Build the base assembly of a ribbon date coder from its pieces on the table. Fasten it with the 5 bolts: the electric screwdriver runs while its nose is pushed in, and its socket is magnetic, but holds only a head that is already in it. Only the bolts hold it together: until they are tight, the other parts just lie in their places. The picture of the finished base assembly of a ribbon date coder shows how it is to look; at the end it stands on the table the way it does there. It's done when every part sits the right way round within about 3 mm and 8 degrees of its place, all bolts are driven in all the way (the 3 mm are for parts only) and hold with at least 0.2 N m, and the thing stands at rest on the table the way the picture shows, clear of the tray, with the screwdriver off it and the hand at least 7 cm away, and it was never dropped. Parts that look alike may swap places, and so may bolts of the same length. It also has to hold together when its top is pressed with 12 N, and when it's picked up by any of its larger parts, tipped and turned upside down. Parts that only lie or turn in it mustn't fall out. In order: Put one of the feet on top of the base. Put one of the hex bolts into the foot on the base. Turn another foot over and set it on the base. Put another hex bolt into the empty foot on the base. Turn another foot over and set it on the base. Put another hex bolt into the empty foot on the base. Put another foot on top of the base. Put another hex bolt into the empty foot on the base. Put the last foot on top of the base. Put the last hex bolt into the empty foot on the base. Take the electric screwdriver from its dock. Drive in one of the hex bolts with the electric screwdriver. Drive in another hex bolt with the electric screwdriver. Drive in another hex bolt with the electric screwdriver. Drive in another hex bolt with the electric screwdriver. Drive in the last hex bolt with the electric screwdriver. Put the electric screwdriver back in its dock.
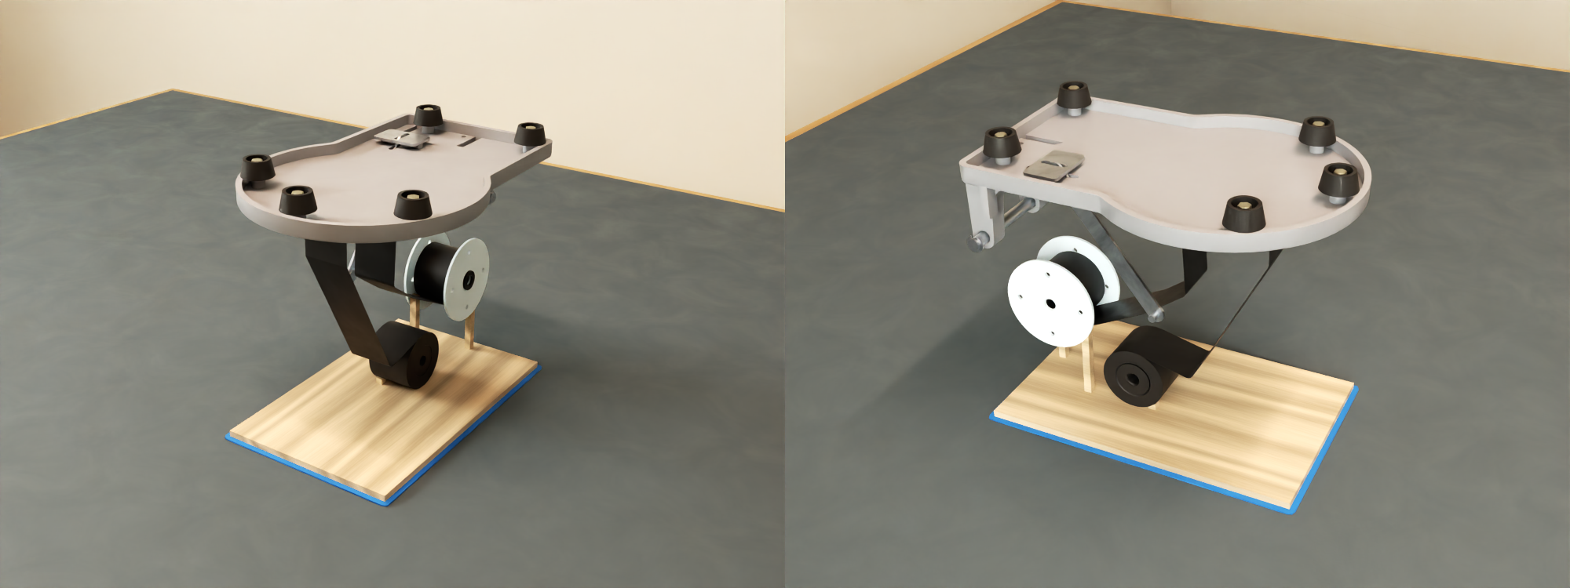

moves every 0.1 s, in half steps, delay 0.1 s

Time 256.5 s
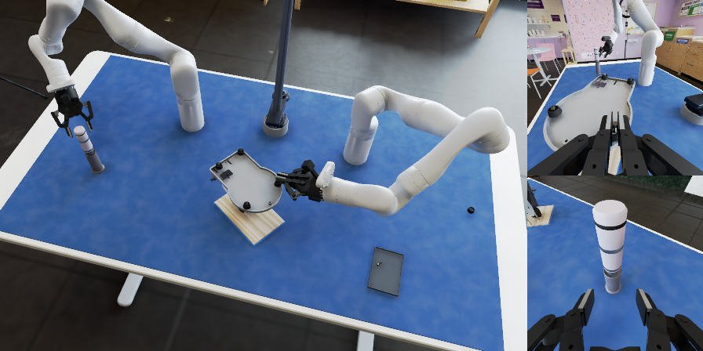C555 R340793500532565431410498457059e357681536 L516768441417535543545500589007e643705437

hold
L500502500
L500506498
L500508498
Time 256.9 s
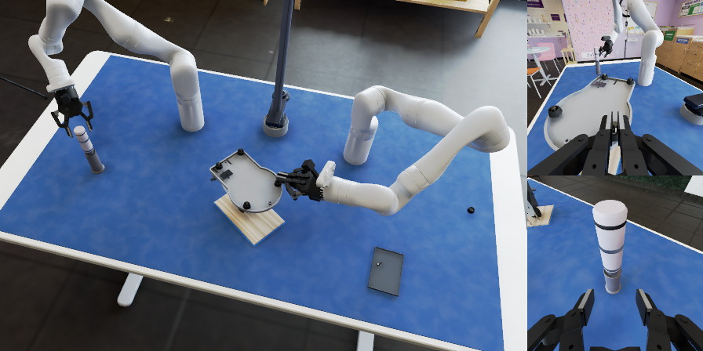C555 R340793500532565431410498457059e357681536 L516768441417535542545500589007e643705437

L500506498
hold
L500506500
hold
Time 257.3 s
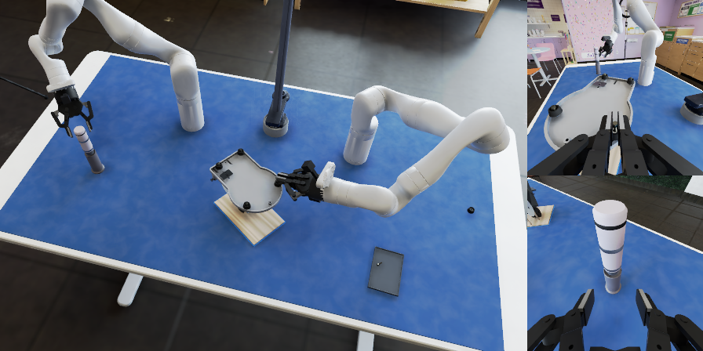C555 R340793500532565431410498457059e357681536 L516769441417535543545500589007e643706436

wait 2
L500504500
L500500500
L500498500
L498496500
L496498503
L498502502
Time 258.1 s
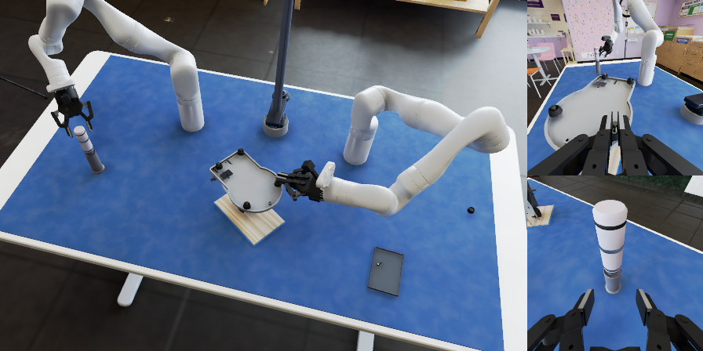C555 R340793500532565431410498457059e357681536 L516768441417535542545499589007e643705437

L500504502
L500506500
L500508500
hold
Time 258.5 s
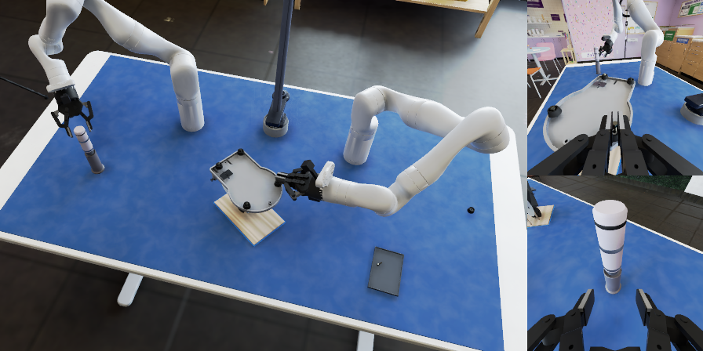C555 R340793500532565431410498457059e357681536 L516769441417535542545500589007e643706436

hold
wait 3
L500506500
L500502500
L500498500
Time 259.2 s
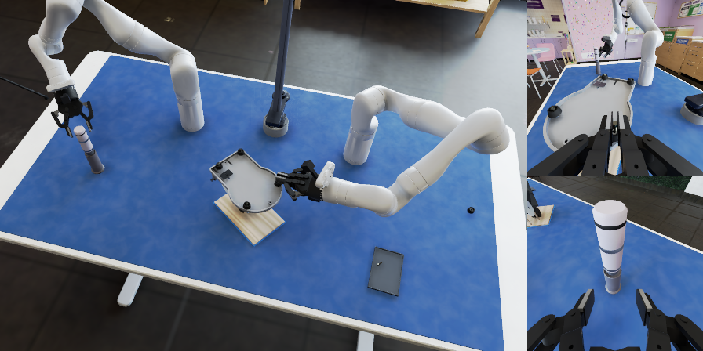C555 R340793500532565431410498457059e357681536 L516769441416535543545500589007e643706436

L502496502
hold
L502502500
L500504500
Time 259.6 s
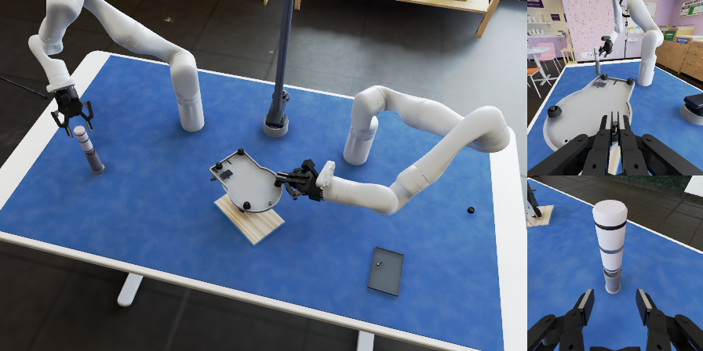C555 R340793500532565431410498457059e357681536 L516768441417535542545500589007e643705437

L500506500
L500506500
hold
hold
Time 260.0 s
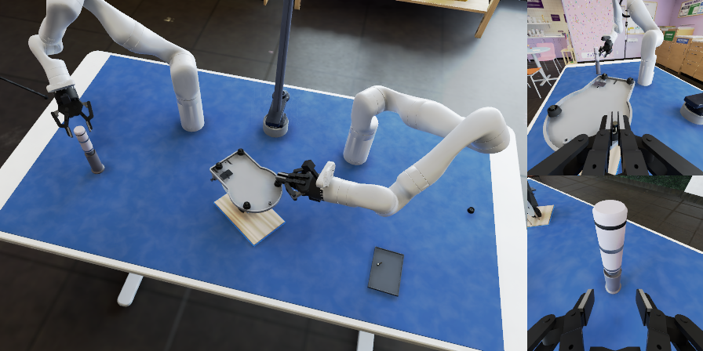C555 R340793500532565431410498457059e357681536 L516769441417535543545500589007e644706437

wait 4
L498502502
L498498500
L498496500
L497496496
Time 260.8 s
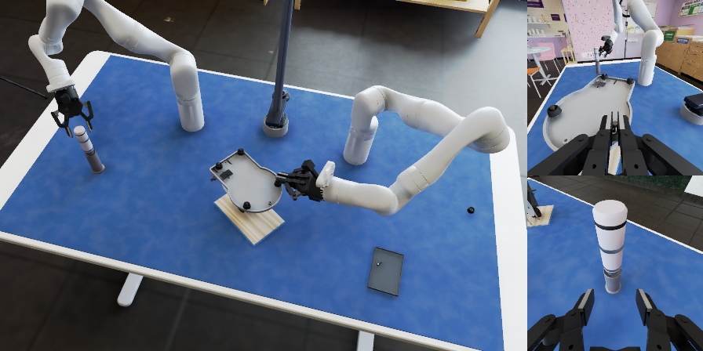C555 R340793500532565431410498457059e357681536 L516768441417535543545499589007e643705437

L497500496
L498504498
L500508500
hold
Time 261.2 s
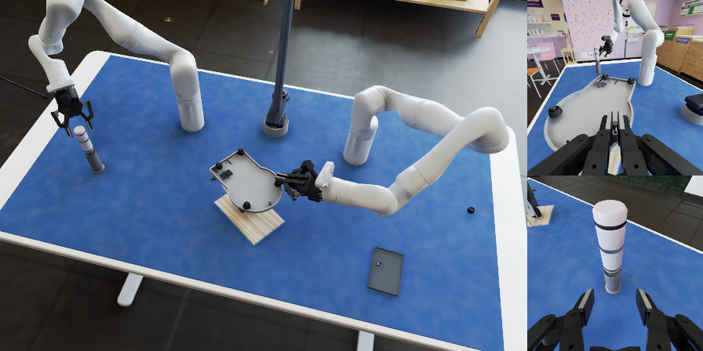C555 R340793500532565431410498457059e357681536 L516769441417535542545500589007e643705436

L500506500
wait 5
L500502500
L500498502
L503496504
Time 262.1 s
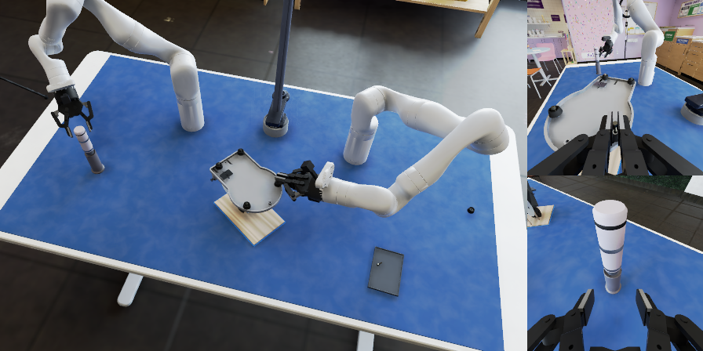C555 R340793500532565431410498457059e357681536 L516769441417535543545500589007e643706436

L503496504
L500500502
L500504502
L500506500
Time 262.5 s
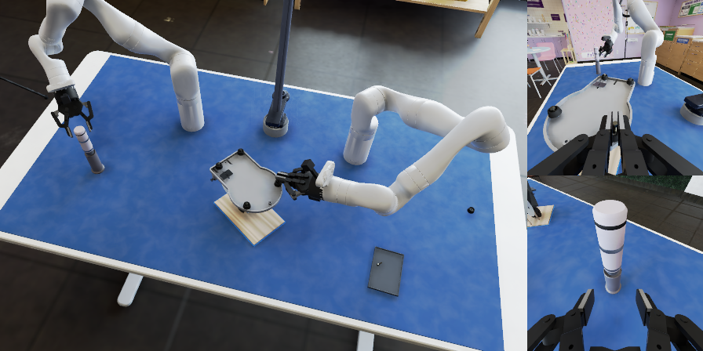C555 R340793500532565431410498457059e357681536 L516768441417535542545500589007e643705437

L500506500
L500506500
hold
hold
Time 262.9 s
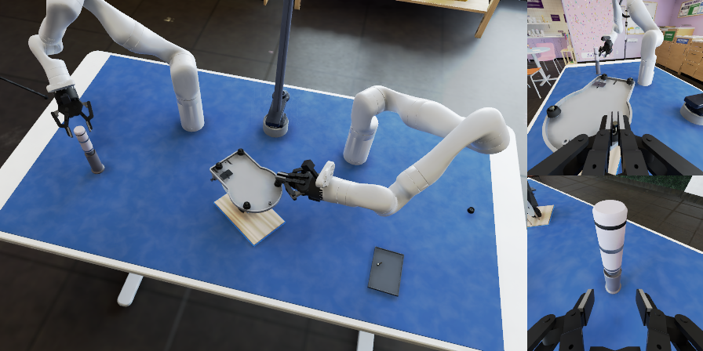C555 R340793500532565431410498457059e357681536 L516769441417535543545500589007e644706436

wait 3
L500502500
L498498500
L500496498
L499496496
hold
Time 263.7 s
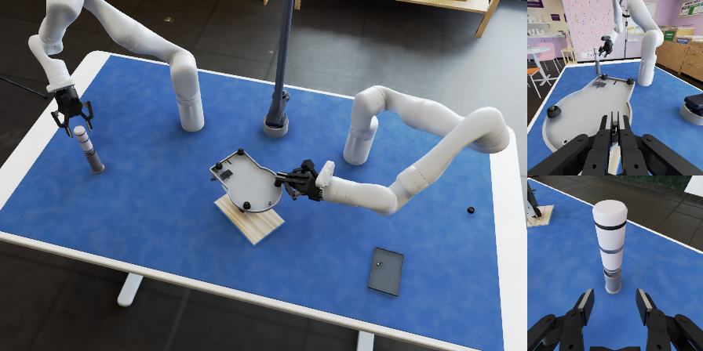C555 R340793500532565431410498457059e357681536 L516768441417535543545499589007e643705437

L500504498
L500506498
L500508498
hold
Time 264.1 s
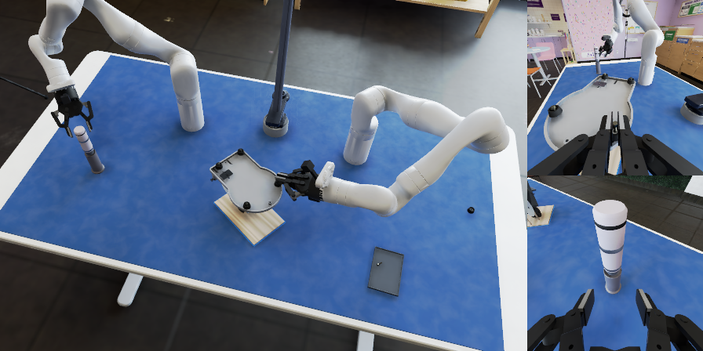C555 R340793500532565431410498457059e357681536 L516769441417535543545500589007e643706436

hold
hold
hold
hold
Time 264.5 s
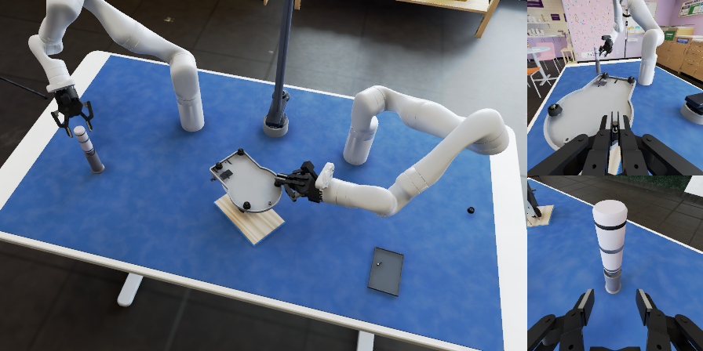C555 R340793500532565431410498457059e357681536 L516769441417535543545500589007e643706436

hold
L500502500
hold
L502506500
L502508500
L502508500
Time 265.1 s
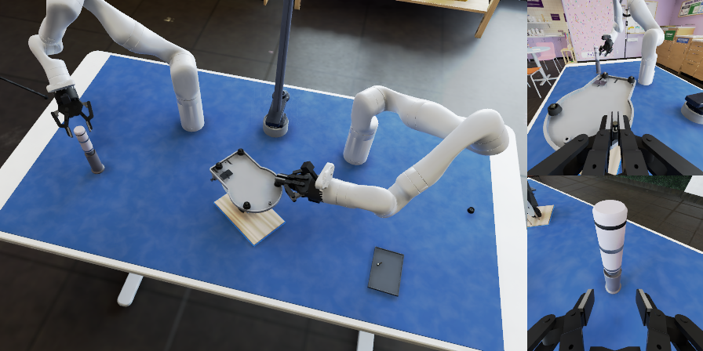C555 R340793500532565431410498457059e357681536 L516770441417535543545500589007e643707436

L502504500
hold
L502502502
L500502502
